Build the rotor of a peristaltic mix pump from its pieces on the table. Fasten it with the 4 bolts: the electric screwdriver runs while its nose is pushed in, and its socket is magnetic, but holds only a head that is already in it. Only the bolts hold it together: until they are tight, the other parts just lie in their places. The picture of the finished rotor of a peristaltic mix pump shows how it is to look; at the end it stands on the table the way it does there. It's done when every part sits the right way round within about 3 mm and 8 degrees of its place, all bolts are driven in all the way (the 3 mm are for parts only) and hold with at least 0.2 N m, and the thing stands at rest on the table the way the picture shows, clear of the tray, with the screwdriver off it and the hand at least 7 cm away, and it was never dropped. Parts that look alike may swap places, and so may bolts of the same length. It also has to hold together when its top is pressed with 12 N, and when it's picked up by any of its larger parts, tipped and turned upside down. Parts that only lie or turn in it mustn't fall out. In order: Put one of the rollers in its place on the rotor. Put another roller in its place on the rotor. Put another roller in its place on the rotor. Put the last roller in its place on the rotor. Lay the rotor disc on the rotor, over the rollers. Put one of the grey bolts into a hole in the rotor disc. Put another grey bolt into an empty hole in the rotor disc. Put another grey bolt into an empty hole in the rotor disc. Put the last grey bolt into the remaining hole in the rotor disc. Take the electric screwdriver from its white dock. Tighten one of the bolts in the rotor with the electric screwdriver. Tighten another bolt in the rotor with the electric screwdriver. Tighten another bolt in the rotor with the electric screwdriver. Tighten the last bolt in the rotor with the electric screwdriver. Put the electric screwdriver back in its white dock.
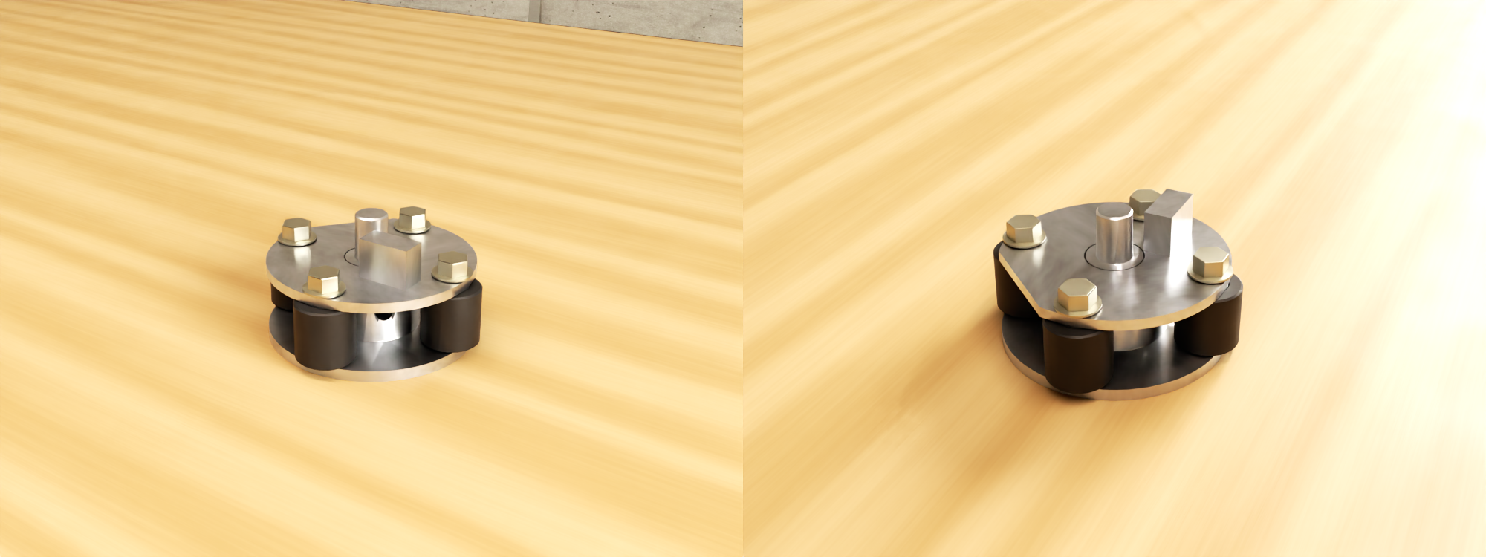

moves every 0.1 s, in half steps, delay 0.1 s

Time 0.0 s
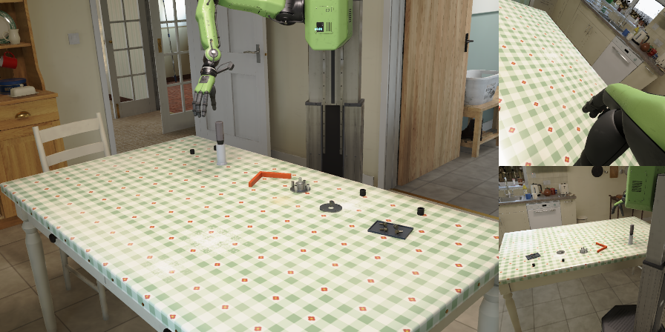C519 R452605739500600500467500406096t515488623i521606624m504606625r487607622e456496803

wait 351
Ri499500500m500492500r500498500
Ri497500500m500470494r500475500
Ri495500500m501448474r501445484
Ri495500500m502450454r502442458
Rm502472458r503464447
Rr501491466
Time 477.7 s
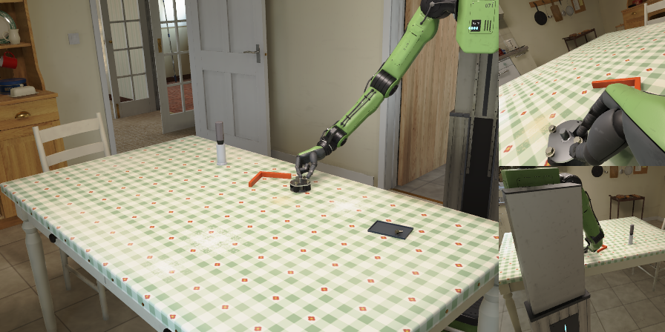C519 R542661695481562424403499524005t516532625i516560625m507544567r490541560e627589749

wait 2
Rt500499500m500500501r500500501
Rt499499500i500501500m500499503r500499503
Rm500500505r500499504
Rm500500505r500499504
Rm500500502r500500503
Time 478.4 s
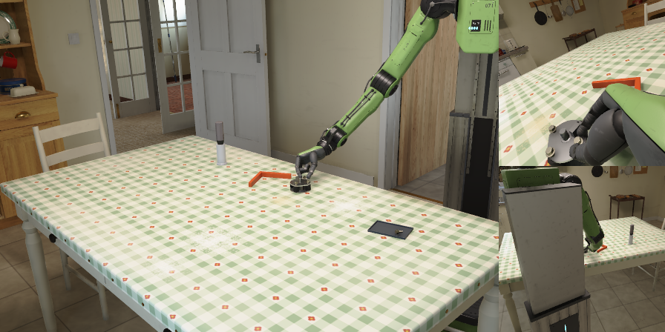C519 R542661695481562424403499524005t515532625i516561625m507543570r490540563e627589749

Rm500500502
hold
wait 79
R500496500
R500488500498504496500
R500478500498506493500
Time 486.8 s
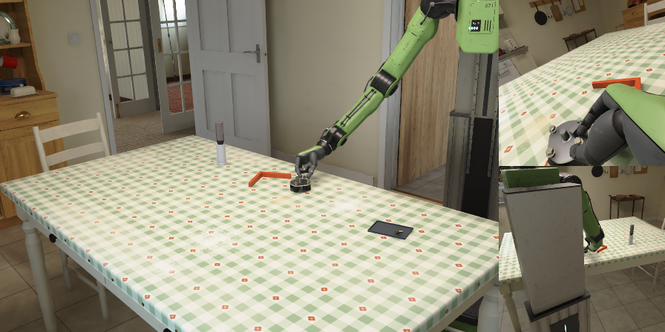C519 R541661695481562424403500525006t515532625i516561625m507543574r490540566e627589749

R501468501500506492500
R500464506501510490500t500498500i500503500
R496472513502516486500
R498482517505522483500i499502500
R499490521508526483500
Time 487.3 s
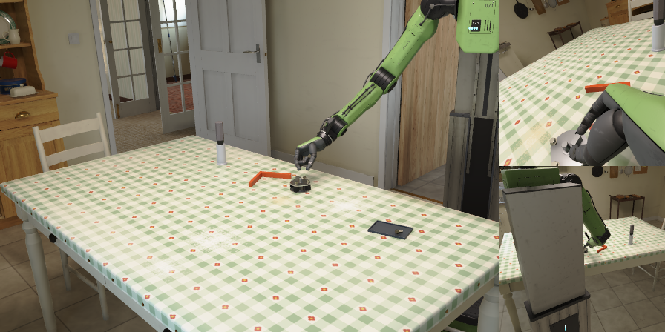C519 R541654698479565427407510535008t515530625i516564625m507543574r490540566e629587758

R502496521509528481500
R505500521509528481500
R509502522508528483500
R513506521508528483500
R516508518509530481500
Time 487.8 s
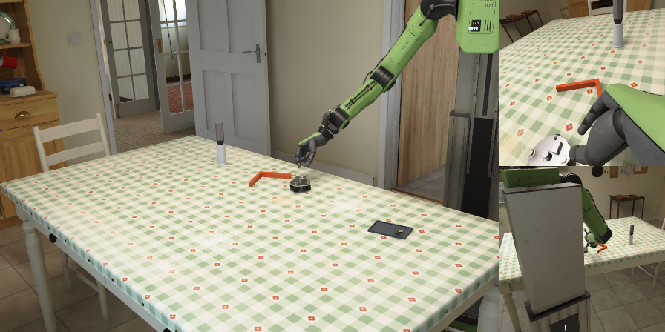C519 R542653704472574439422520559009t515530625i515564625m507543574r490540566e629586761

R517508517511530483500
R519508518510528484500
R522506518510530484500
R524502518510530484500
R524500518511530486500
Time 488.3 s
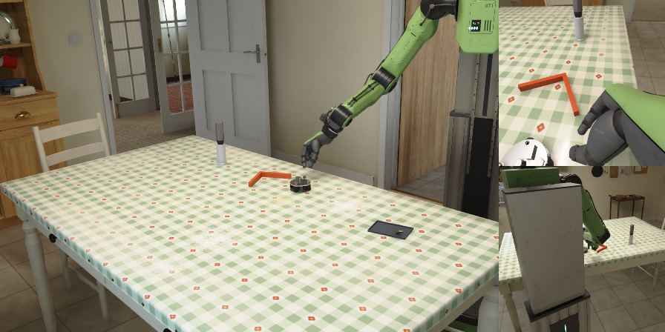C519 R547656710469583454446524580009t515530625i515564625m507543574r490540566e629587758

R526500519511530486500
R529498519511530486500
R530496518511530486500
R532494519512530487500
R534492519512530487500
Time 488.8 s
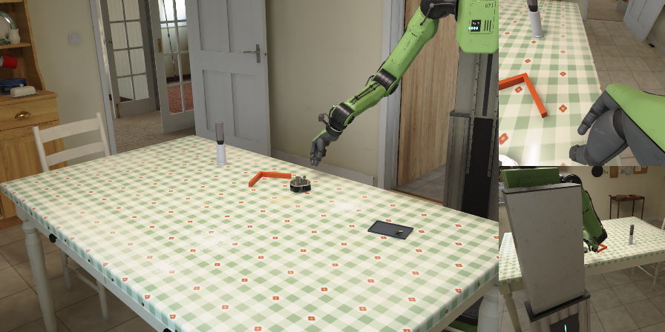C519 R555655716470591472474521594009t515530625i515564625m507543574r490540566e629588754

R536490517512530487500
R536490517514530488500
R536490517514530488500
R536488517514530488500
R537486516515528490500
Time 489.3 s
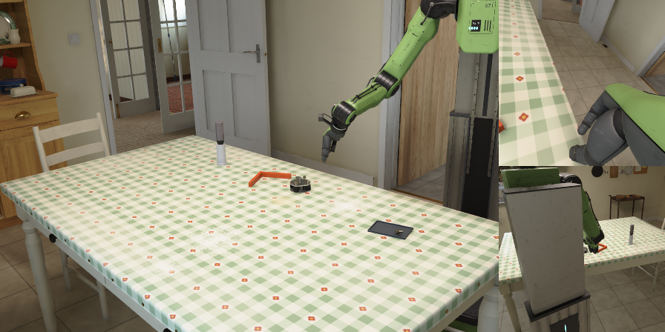C519 R565653721475596491503510599009t515530625i515564625m507543574r490540566e629589749

R533488515514524491500
R524492509510518493500
R514494505507510496500
hold
hold
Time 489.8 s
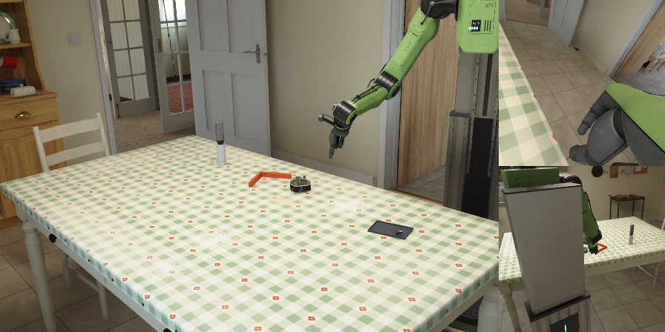C519 R571650725481598504520500598009t515530625i515564625m507543574r490540566e629590746

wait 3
B500500501
R501498496500500500500 B502500508
R501498487497498500500 B506500518
R499496472494496497500 B510500530
R500496462493492496500 B513500542
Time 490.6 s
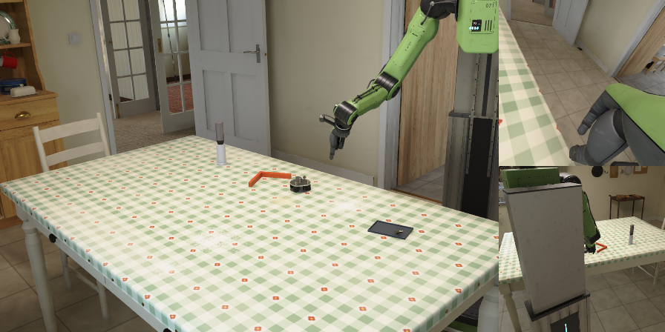C519 R571650717481598502516501599009t515530625i515564625m507543574r490540566e627590742

R502496460493492496500 B515501552
R505494463493492496500 B518501560
R505494469494494497500 B521501566
R505498474496494496500 B522501571
R505500477497494497500 B523502576
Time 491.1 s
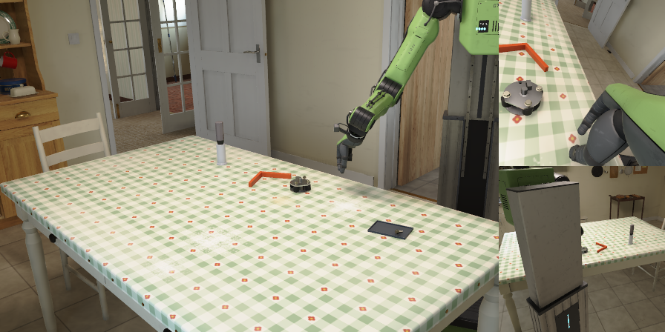C519 R573649669486599491488507599009t515530625i515564625m507543574r490540566e622590713

R507498481497496497500 B524502579
R507496487 B525502578
B524502575
R501500501 B523502573
R499502507 B521502568
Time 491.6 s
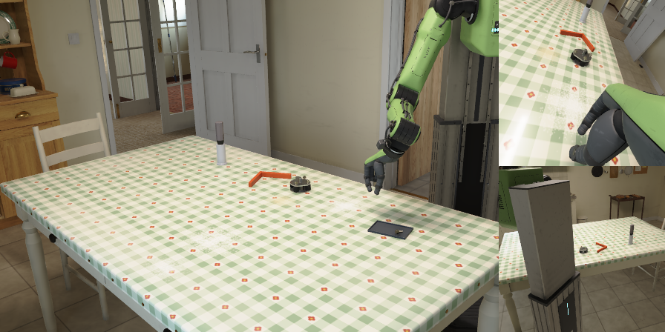C519 R592649611492599486455509589009t515530625i515564625m507543574r490540566e625591666

R493500513500502503500 B519501561
R490500516502504504500 B517501553
R485502519502506504500 B514501545
R482502522503506506500 B511501535
R478502523503506506500 B507501523
